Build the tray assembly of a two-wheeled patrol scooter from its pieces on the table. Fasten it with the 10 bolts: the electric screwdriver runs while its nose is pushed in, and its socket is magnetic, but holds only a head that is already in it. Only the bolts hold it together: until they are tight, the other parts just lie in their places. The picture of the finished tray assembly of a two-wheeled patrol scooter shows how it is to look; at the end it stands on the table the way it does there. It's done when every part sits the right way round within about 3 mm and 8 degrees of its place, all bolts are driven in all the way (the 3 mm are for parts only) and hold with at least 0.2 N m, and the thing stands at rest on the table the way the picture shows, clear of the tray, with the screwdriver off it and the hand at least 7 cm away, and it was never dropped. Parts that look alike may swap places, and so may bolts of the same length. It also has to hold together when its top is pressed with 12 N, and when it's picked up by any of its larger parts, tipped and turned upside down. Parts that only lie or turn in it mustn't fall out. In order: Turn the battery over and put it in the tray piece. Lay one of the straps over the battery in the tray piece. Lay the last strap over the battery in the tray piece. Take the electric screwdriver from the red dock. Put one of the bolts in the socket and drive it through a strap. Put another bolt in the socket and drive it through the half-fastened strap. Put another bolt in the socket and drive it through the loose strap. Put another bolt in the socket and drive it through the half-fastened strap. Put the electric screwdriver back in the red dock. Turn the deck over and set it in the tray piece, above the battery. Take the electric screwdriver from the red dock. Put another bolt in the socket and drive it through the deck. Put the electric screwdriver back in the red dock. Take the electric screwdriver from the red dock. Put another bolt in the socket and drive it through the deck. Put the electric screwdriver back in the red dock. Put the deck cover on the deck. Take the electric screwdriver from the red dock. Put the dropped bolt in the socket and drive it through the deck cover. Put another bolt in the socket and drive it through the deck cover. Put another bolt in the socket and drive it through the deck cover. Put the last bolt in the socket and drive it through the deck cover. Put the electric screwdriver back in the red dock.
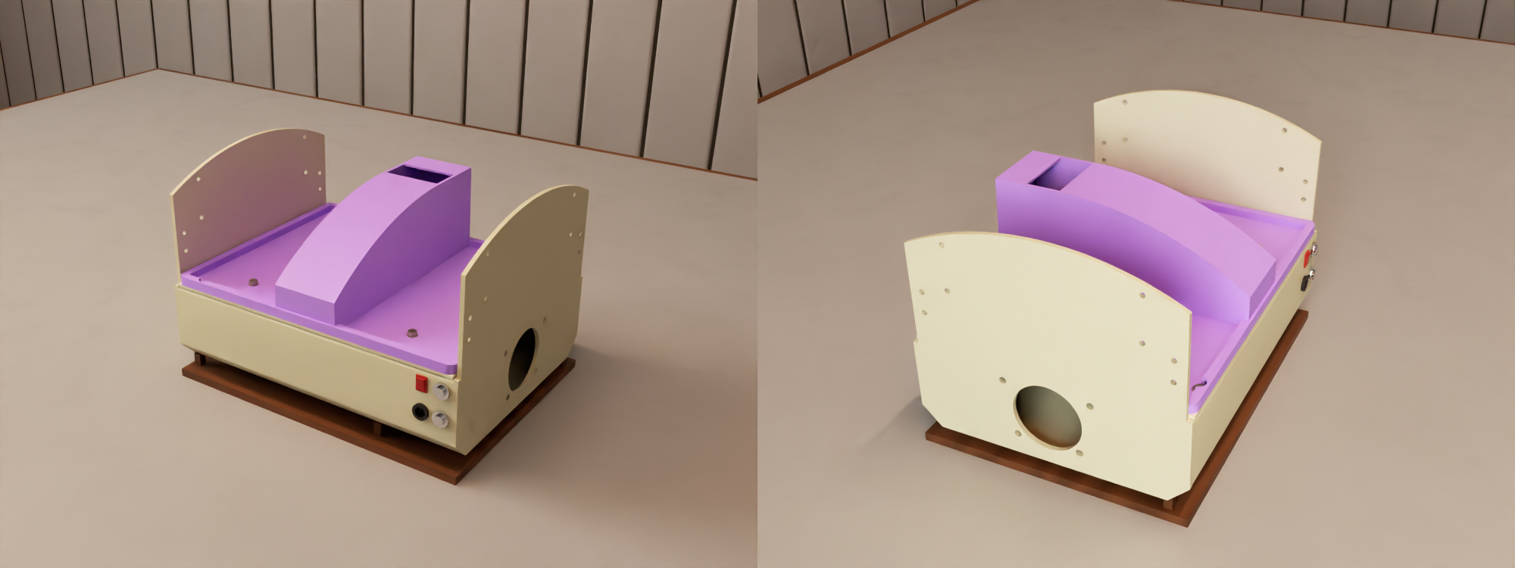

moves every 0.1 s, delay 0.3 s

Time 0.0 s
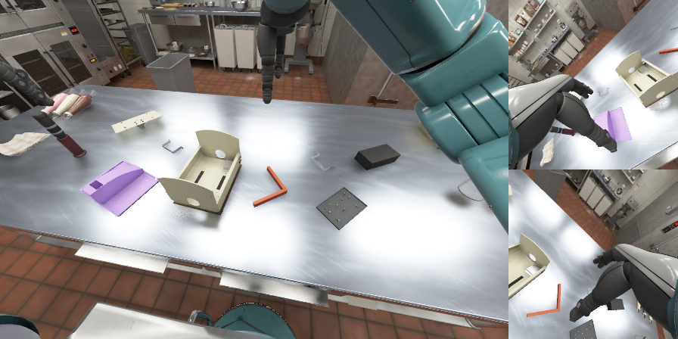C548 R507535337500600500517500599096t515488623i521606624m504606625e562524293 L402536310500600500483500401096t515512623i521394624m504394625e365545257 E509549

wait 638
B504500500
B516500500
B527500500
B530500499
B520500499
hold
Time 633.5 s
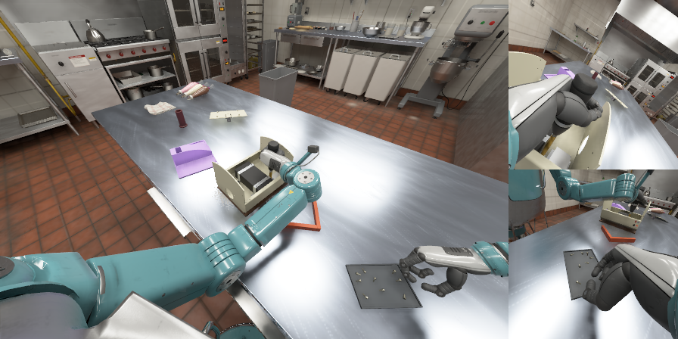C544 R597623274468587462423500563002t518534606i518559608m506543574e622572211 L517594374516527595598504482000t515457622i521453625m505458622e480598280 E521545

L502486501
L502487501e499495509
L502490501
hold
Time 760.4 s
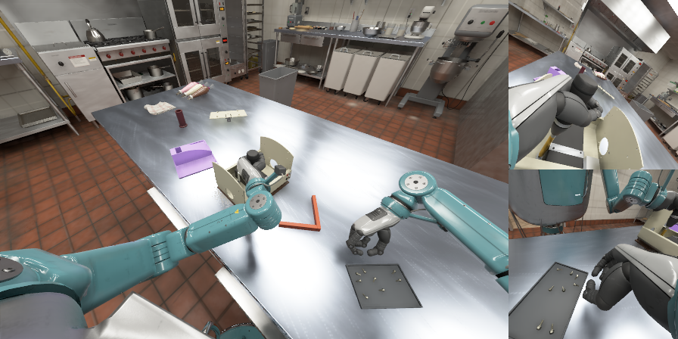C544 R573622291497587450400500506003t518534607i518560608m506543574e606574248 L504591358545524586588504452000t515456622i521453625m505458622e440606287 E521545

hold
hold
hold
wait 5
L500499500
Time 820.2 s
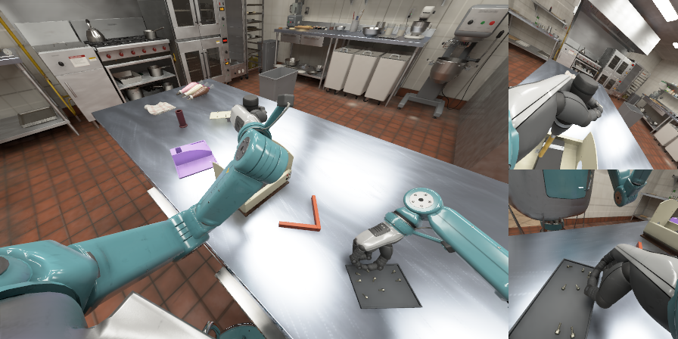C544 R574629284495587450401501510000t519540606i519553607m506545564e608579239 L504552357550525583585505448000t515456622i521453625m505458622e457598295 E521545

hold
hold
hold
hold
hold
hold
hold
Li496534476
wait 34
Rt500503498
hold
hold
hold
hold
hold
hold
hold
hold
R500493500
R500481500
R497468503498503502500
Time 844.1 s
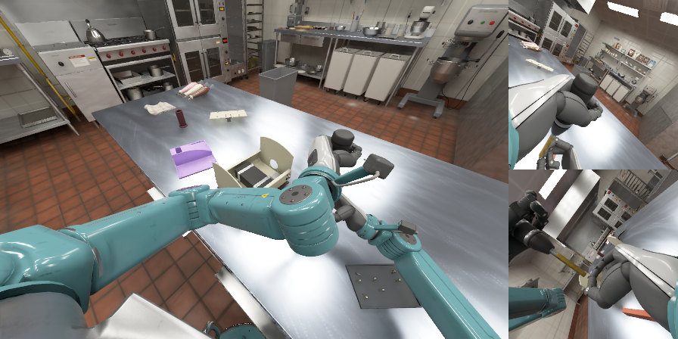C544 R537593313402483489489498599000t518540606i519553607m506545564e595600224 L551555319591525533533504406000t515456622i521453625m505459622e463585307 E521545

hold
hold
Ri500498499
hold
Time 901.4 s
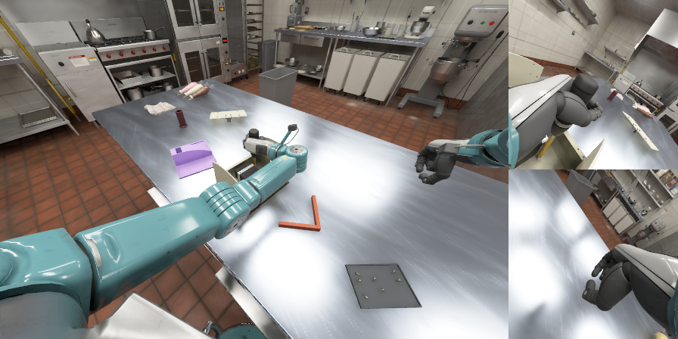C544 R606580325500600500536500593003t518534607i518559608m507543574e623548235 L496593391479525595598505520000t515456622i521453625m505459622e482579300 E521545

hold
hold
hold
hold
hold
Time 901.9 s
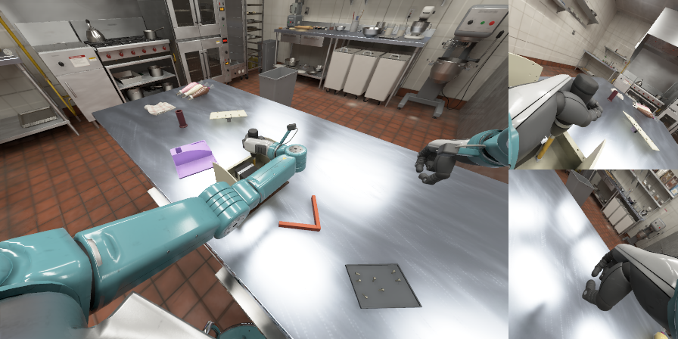C544 R606580325500600500536500593003t518534607i518559608m507543574e623548235 L495593392479525595598505520000t515456622i521453625m505459622e482579301 E521545

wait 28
L501502500
L503503499
L503505498
L501504499500501500500
L500504500
hold
L500505500
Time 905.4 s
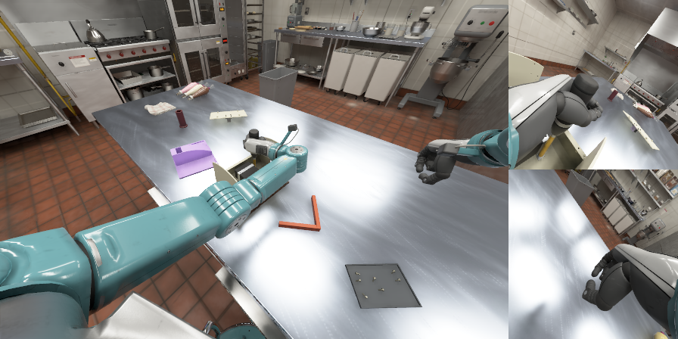C544 R606580325500600500536500593003t518534607i518559608m507543574e623548235 L496594391479525595598505520000t515456622i521453625m505459622e482579301 E521545

hold
L500505500
L500505500500501500500
hold
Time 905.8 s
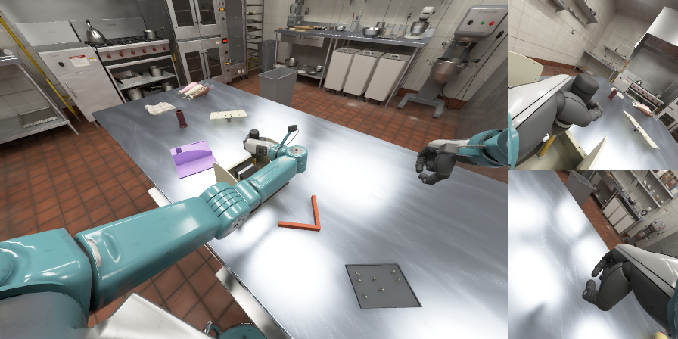C544 R606580325500600500536500593003t518534607i518559608m507543574e623548235 L496594391480525595598505519000t515456622i521453625m505459622e482579301 E521545

hold
L500505500
hold
hold
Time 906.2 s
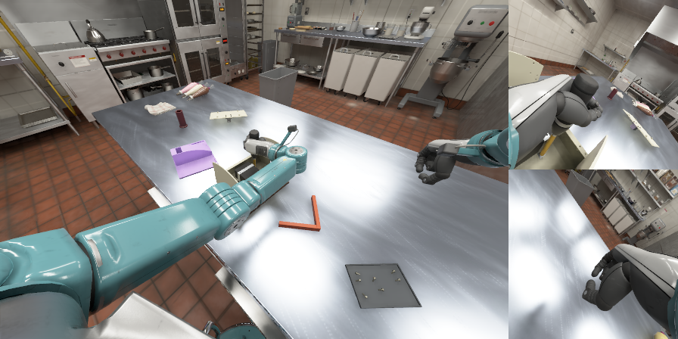C544 R606580325500600500536500593003t518534607i518559608m507543574e623548235 L496595391481526595598505518000t515456622i521453625m505459622e482580300 E521545

L500505500501501500500
Li496535476
hold
L499505500
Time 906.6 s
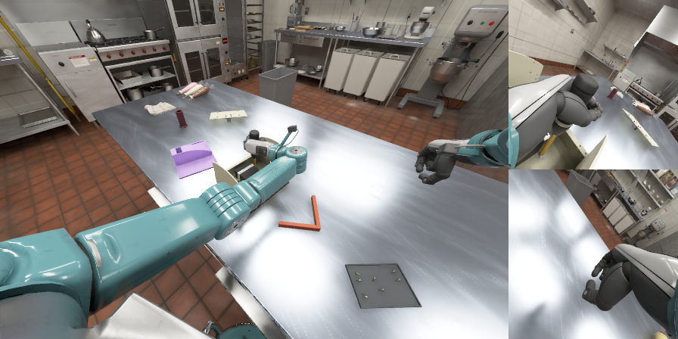C544 R606580325500600500536500593003t518534607i518559608m507543574e623548235 L497595391481526595598505518000t515456622i521453625m505459622e482580300 E521545

Lt513469483
L500505500
hold
L500505500501501500500
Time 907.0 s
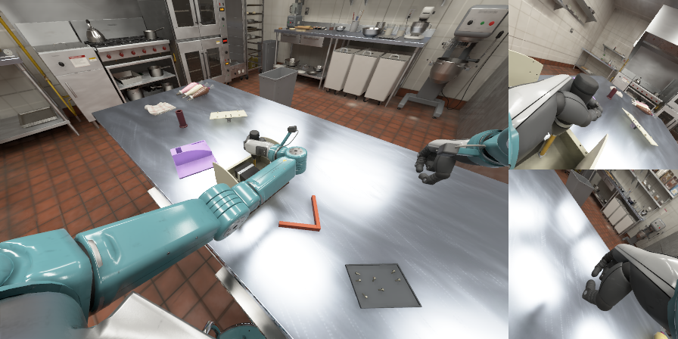C544 R606580325500600500536500593003t518534607i518559608m507543574e623548235 L497595391482526595598505518000t515456622i521452625m505459621e482580300 E521545

hold
hold
hold
L499505500
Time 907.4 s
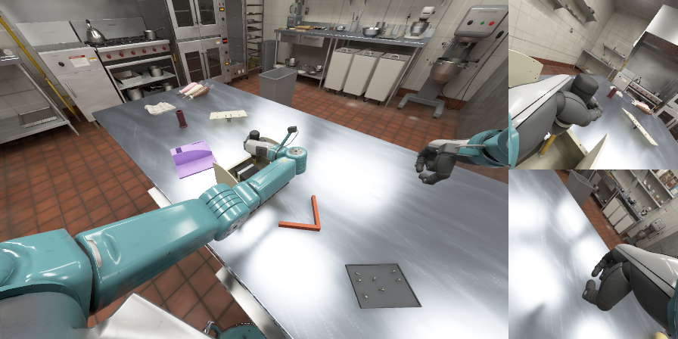C544 R606580325500600500536500593003t518534607i518559608m507543574e623548235 L497595391482526595598505517000t515456622i521452625m505459621e481581300 E521545

hold
L499506500
L500506500500501500500
L500505500
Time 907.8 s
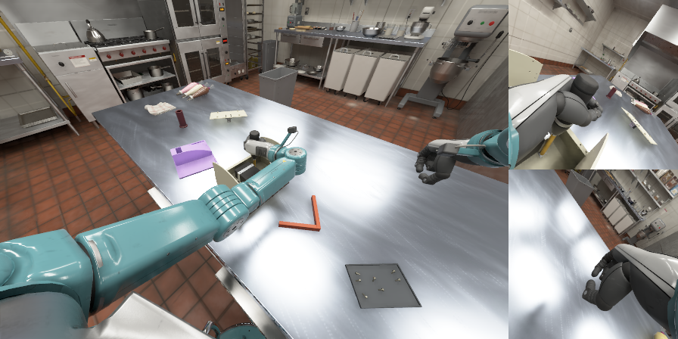C544 R606580325500600500536500593003t518534607i518559608m507543574e623548235 L497595391483526595598505517000t515456622i521452625m505459621e481581300 E521545

hold
L499505500
hold
L500506500501501500500
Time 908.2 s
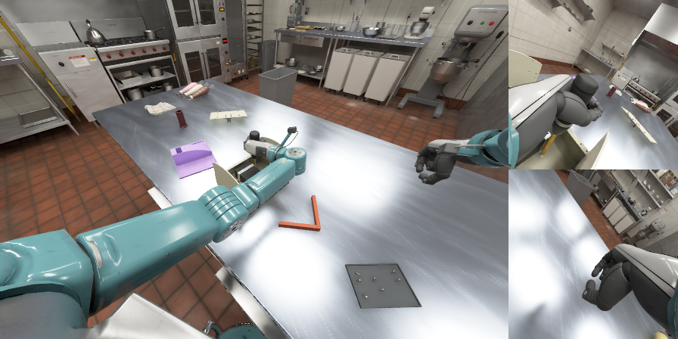C544 R606580325500600500536500593003t518534607i518559608m507543574e623548235 L497595392484526595599505516000t515456622i521452625m505459621e481582300 E521545

hold
L499505500
hold
hold
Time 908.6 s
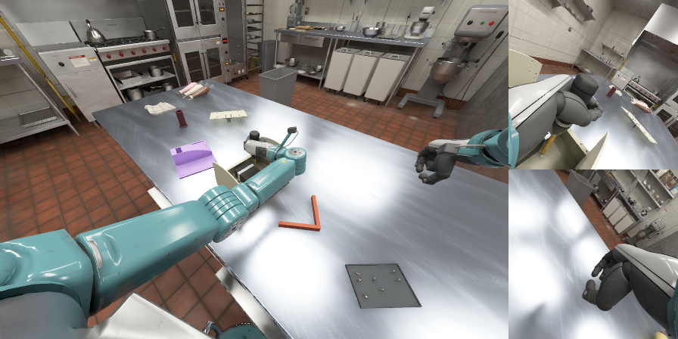C544 R606580325500600500536500593003t518534607i518559608m507543574e623548235 L497596392484526595599505516000t515456622i521452625m505459621e481582300 E521545

hold
hold
hold
Le503502495
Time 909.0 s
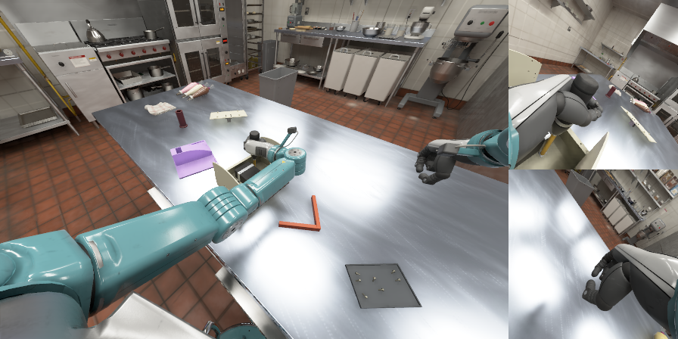C544 R606580325500600500536500593003t518534607i518559608m507543574e623548235 L497595392484526595599505515000t515456622i521452625m505459621e481582300 E521545

Lt513470483
hold
L500503500
L499498500
L500494500
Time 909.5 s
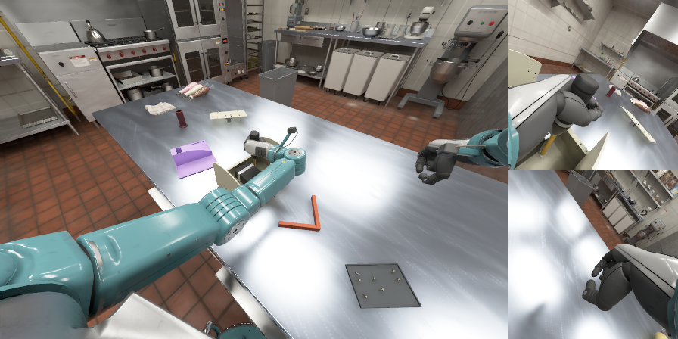C544 R606580325500600500536500593003t518534607i518559608m507543574e623548235 L497596392484526595599505515000t515456622i521452625m505459621e481582299 E521545

L501491500e495500504
L502487501
L502485502
L502489502
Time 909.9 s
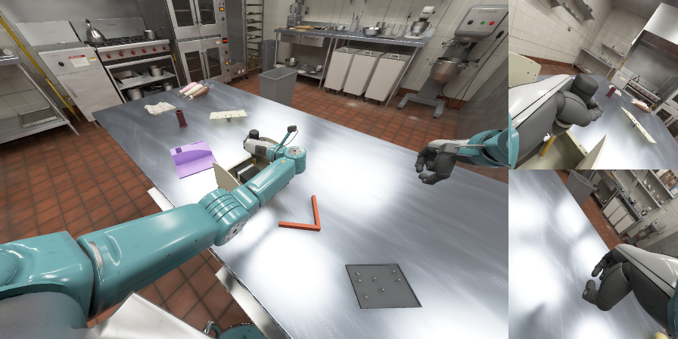C544 R606580325500600500536500593003t518534607i518559608m507543574e623548235 L497594391484527595599505515000t515456622i521452625m505459621e481583298 E521545

hold
hold
hold
hold
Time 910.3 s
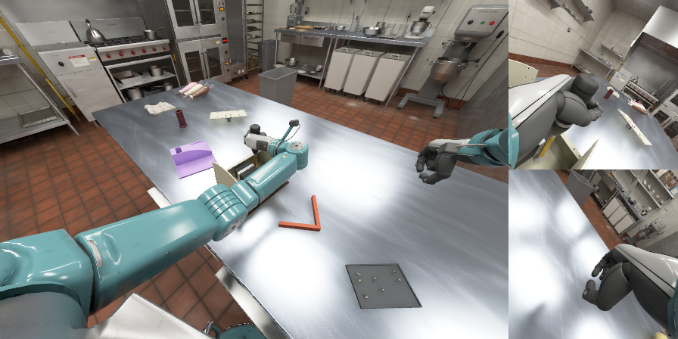C544 R606580325500600500536500593003t518534607i518559608m507543574e623548235 L498589392484525595599505515000t515456622i521452625m505459621e481581300 E521545

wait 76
L500494500e496498504
L501484500
L501472501e492492510
L500463502e489487516
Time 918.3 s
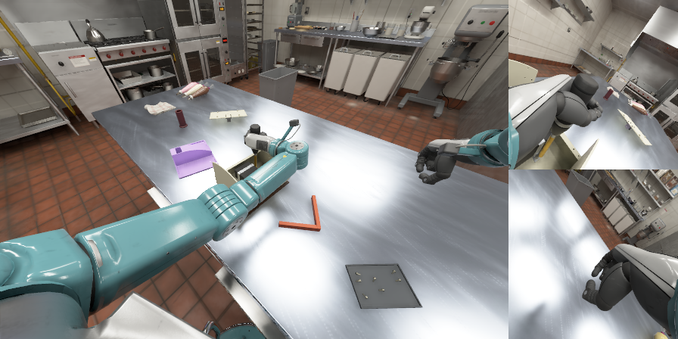C544 R606580325500600500536500593003t518534607i518559608m507543574e623548235 L498589392484525595599505515000t515456622i521452625m505459621e481581300 E521545

L499457502e488482519
L500455500e488478519
L500455498e490478517
L499457499
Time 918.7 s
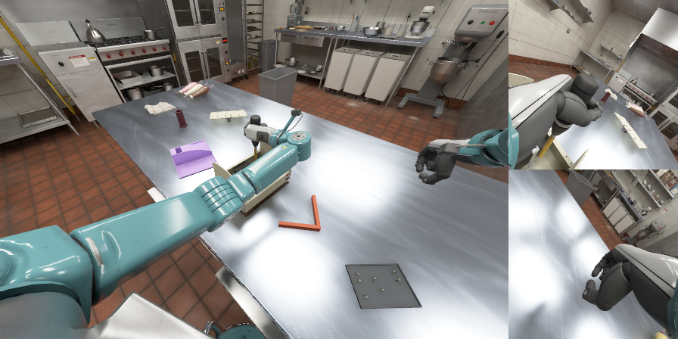C544 R606580325500600500536500593003t518534607i518559608m507543574e623548235 L498579392484525596599505515000t515456622i521452625m505459621e477578305 E521545

L498463499
L499472499
L500483499
L501493499
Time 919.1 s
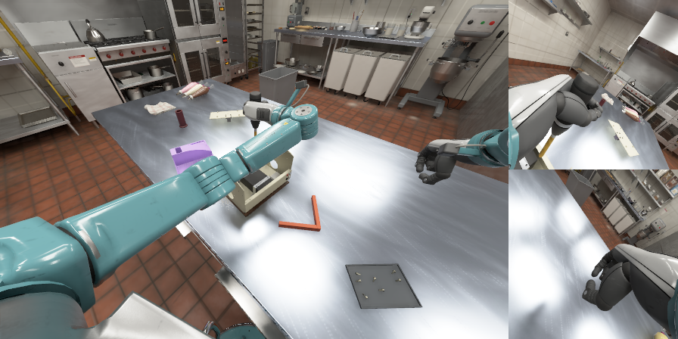C544 R606580325500600500536500593003t518534607i518559608m507543574e623548235 L498562392484525595599505515000t515456622i521452625m505459621e474569312 E521545

hold
hold
hold
hold
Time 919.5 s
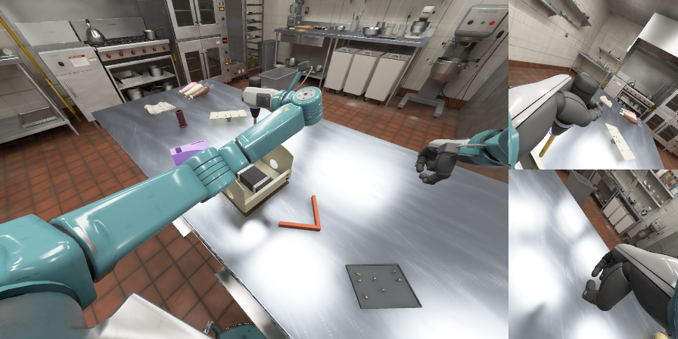C544 R606580325500600500536500593003t518534607i518559608m507543574e623548235 L497552392484525595599505515000t515456622i521452625m505459621e474566313 E521545

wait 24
L499499500500502500500
L497497500500505500500
L495496500500509500500
L492494501500513500500
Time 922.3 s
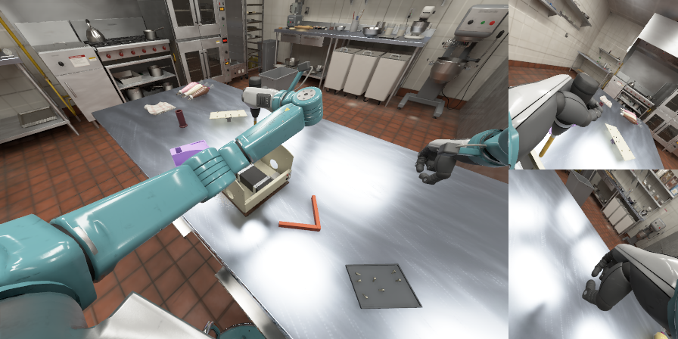C544 R606580325500600500536500593003t518534607i518559608m507543574e623548235 L498552392484525595599505515000t515456622i521452625m505459621e474566313 E521545

L490493501500515501500e467514505
L490493501500516501500
L491494501500516500500
L491493501500516500500
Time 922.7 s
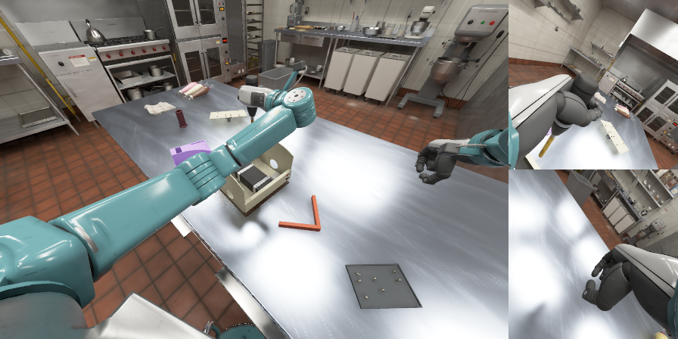C544 R606580325500600500536500593003t518534607i518559608m507543574e623548235 L496550392496524597600505503000t515456622i521452625m505459621e467571314 E521545

L492493501500514500500
L494495501500511500500
L496496500500507500500
hold
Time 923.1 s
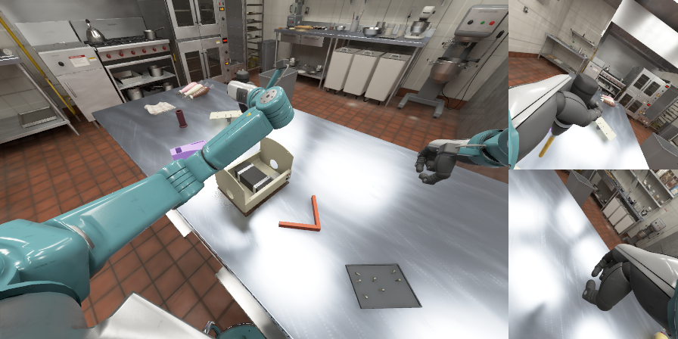C544 R606580325500600500536500593003t518534607i518559608m507543574e623548235 L493548393519524595598506479000t515456622i521452625m505459621e453576315 E521545

hold
L500500500499500501500
hold
hold
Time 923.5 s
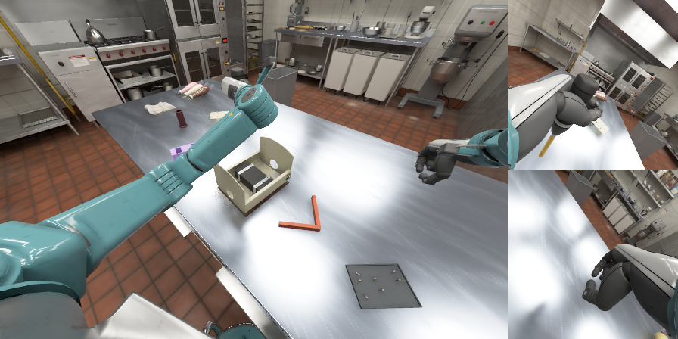C544 R606580325500600500536500593003t518534607i518559608m507543574e623548235 L492546393530523593595506468000t515456622i521452625m505459621e447578315 E521545

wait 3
Le498497501
R500501500
L500500500e498496498
Le498494495
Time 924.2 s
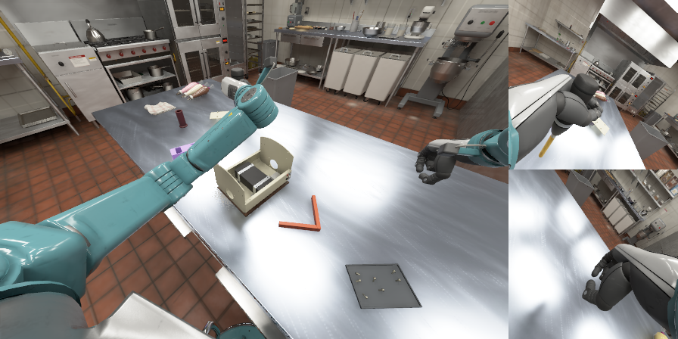C544 R606580325500600500536500593003t518534607i518559608m507543574e623548235 L492547393530524592595506468000t515456622i521452625m505459621e447578315 E521545

Le498492494
Re497492497 Le497491493
Re497491497 L500501500e497490492
Re496489496 Le497488491
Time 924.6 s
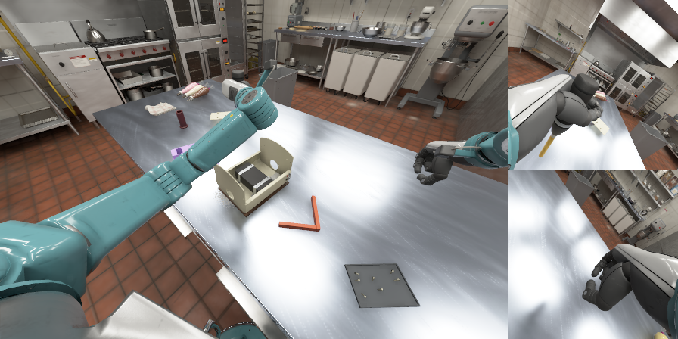C544 R606582326500600500536500593003t518534607i518559608m507543574e623549235 L492549394530524593595506468000t515456622i521452625m505459621e446578315 E521545

R500501499e496488496 Le497487491
Re495487496 Le498485490
R500501500e495487497 Le498484490
Re494486497 Le498483490
